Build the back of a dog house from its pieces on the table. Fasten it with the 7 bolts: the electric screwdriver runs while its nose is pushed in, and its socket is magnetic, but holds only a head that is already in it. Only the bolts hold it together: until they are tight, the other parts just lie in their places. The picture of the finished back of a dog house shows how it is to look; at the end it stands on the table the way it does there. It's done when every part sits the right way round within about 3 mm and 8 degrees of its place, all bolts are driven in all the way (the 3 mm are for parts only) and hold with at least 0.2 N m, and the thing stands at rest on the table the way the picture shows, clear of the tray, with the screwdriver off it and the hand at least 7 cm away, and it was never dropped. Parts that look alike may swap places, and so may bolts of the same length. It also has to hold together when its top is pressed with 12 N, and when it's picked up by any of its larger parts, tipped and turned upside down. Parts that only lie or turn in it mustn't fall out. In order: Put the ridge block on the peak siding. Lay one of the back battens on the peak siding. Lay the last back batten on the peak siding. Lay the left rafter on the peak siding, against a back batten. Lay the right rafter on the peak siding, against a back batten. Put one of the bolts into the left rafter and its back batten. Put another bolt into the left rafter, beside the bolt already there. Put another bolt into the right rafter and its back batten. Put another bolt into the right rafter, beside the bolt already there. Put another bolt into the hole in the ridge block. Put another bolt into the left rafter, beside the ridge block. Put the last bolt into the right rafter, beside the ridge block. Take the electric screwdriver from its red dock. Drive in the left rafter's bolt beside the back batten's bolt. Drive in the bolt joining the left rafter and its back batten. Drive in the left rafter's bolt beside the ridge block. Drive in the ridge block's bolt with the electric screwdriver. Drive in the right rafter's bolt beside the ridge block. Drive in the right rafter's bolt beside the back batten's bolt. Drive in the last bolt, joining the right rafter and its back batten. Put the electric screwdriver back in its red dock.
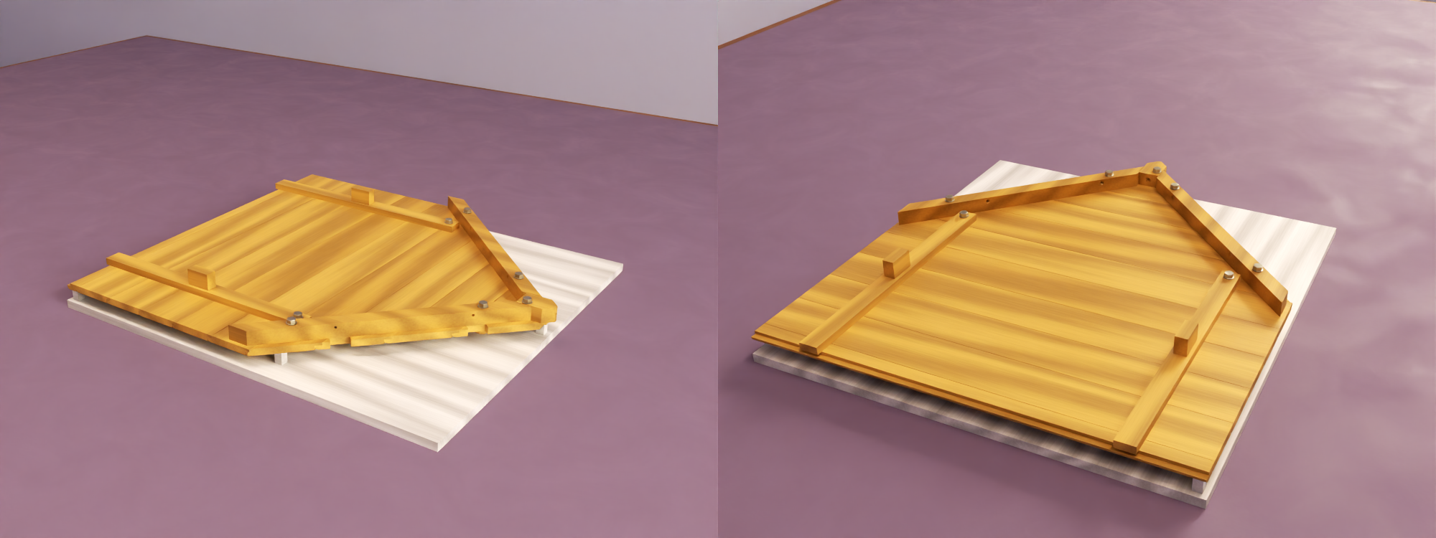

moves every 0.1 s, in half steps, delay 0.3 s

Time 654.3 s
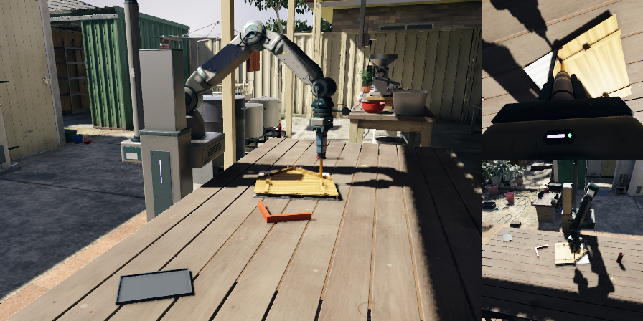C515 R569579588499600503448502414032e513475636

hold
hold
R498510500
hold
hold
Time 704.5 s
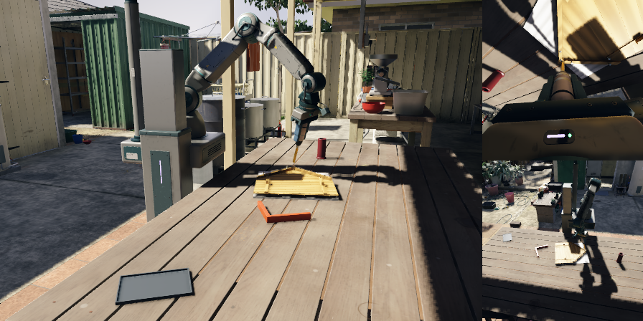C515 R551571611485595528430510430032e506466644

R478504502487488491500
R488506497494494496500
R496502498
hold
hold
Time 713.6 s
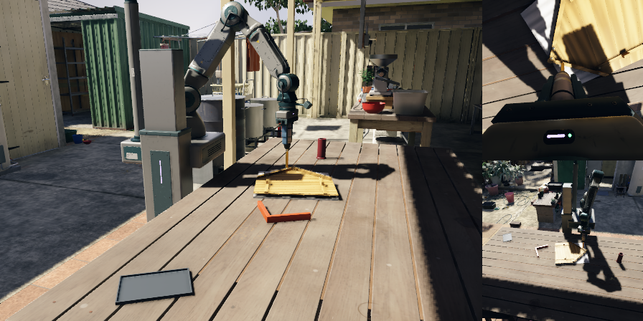C515 R541576615499600504449503414032e493456652

hold
hold
hold
hold
hold
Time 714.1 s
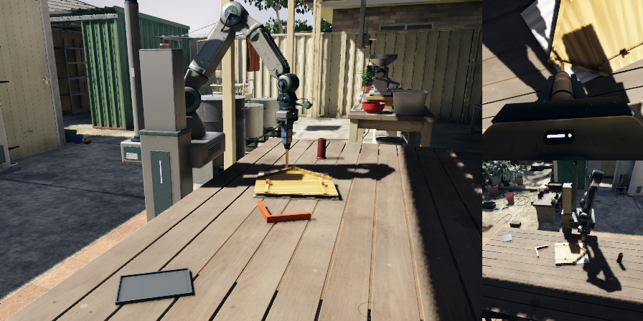C515 R541576615499600504448503414032e493456652

hold
hold
hold
hold
hold
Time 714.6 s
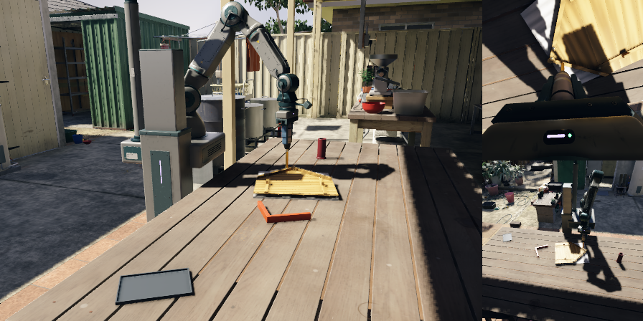C515 R541576615499600504448503414032e493456652

hold
hold
hold
hold
hold
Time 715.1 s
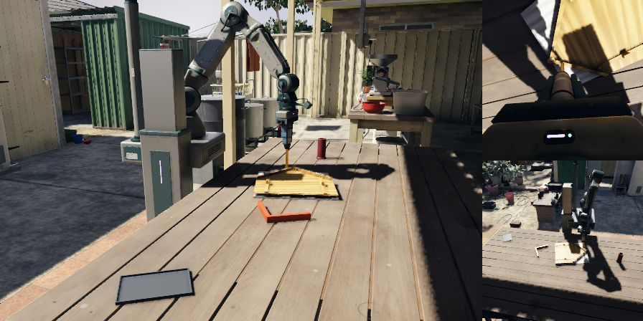C515 R541576615499600504448503414032e493456652

hold
hold
hold
hold
R498506500
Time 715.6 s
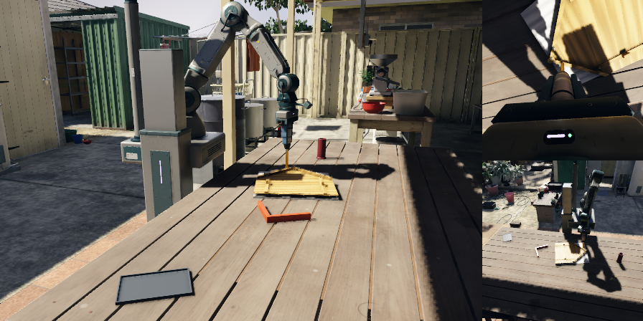C515 R541576615499600504448503414032e493456652

R498508500
hold
R500508498
hold
hold
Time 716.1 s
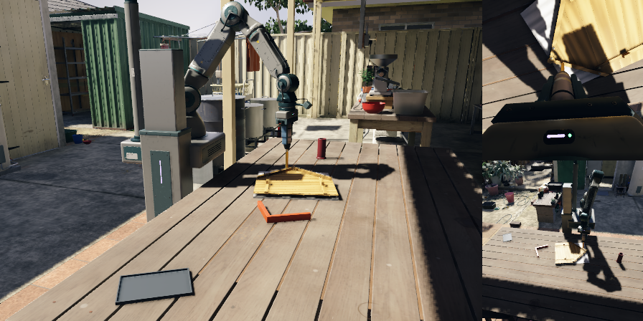C515 R541576615499600504449503414032e493456652

hold
R498508500
hold
R500508500
hold
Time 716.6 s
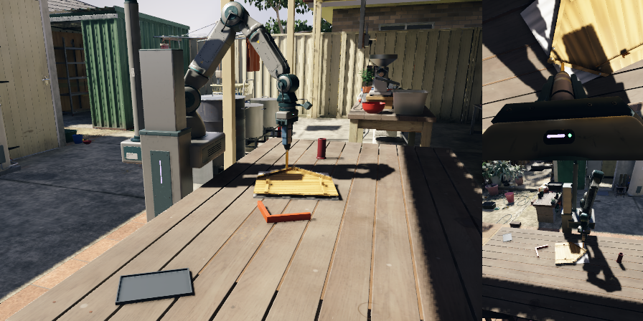C515 R541576615499600504449503414032e493456651

hold
R498508498
hold
hold
R500508500
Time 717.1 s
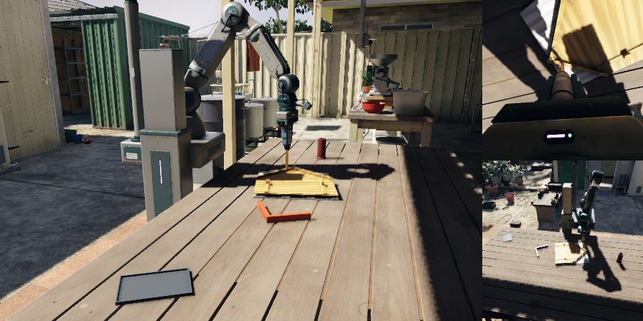C515 R541576615499600504449503414032e494456652

hold
hold
hold
R498508498
hold
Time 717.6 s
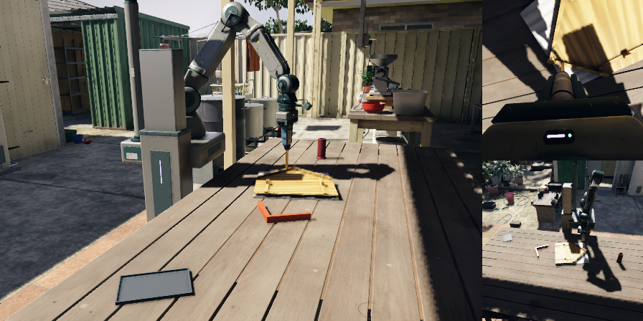C515 R541577615499600504449503414032e494456651

R500508500
R500508500
hold
hold
hold
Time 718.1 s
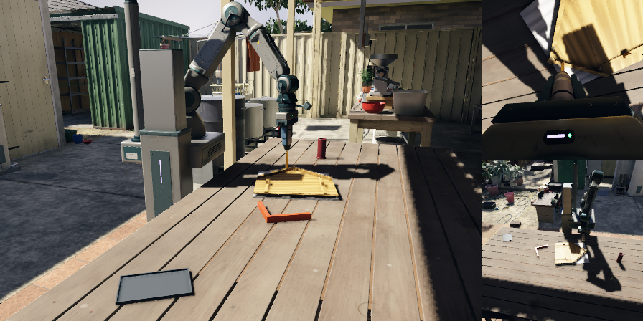C515 R541577615499600504449503414032e494456651

hold
R500508498
hold
hold
R498508500
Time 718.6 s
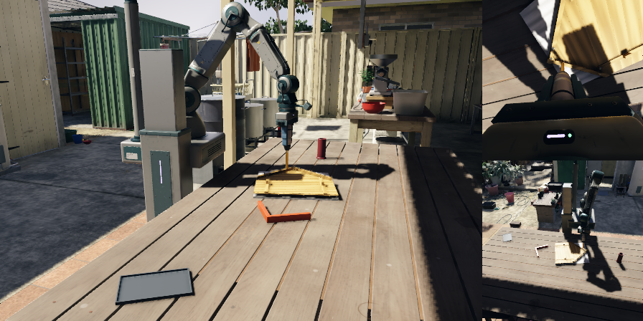C515 R541577615499600504449503414032e494456651

hold
hold
hold
hold
hold
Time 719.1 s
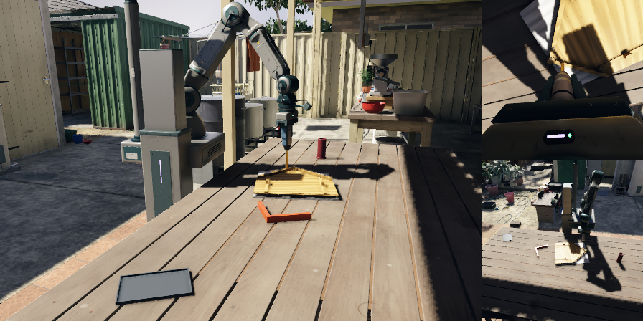C515 R541577615499600504449503414032e494456651

R500508498
R500508498500502500500
hold
hold
R500508500
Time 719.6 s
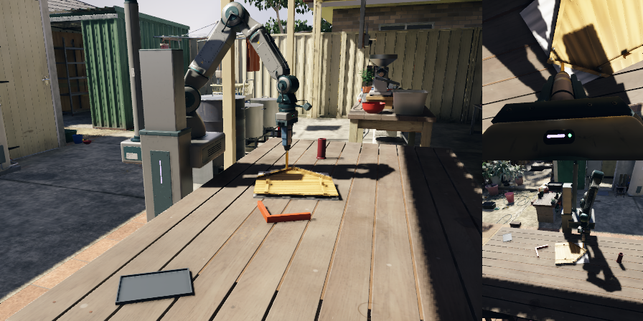C515 R541577615499600504449503414032e494456651

hold
hold
hold
hold
hold
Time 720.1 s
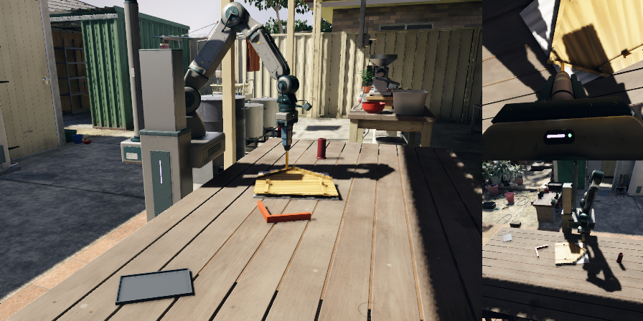C515 R541577615499600504448503414032e494456651

hold
hold
hold
hold
hold
